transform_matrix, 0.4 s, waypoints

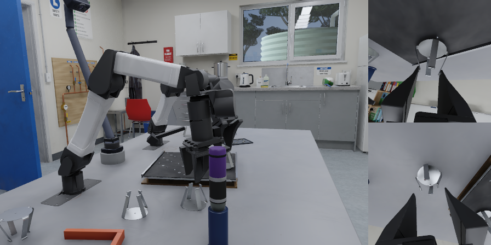R 448 -285 88, 9 8 -99, -66 75 0, 60. L 482 -36 94, 44 -31 -84, 58 82 0, 43. Camera 672 -941 344, -34 93 -16, 94 34 -3
right matrix: -0.746 -0.659 0.090 0.448 -0.655 0.752 0.075 -0.285 -0.117 -0.003 -0.993 0.088; gripper: 0.060
left matrix: -0.685 0.578 0.443 0.482 0.487 0.816 -0.311 -0.036 -0.541 0.003 -0.841 0.094; gripper: 0.043

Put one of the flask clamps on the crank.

left matrix: -0.687 0.577 0.441 0.482 0.488 0.817 -0.309 -0.036 -0.539 0.003 -0.842 0.091; gripper: 0.033
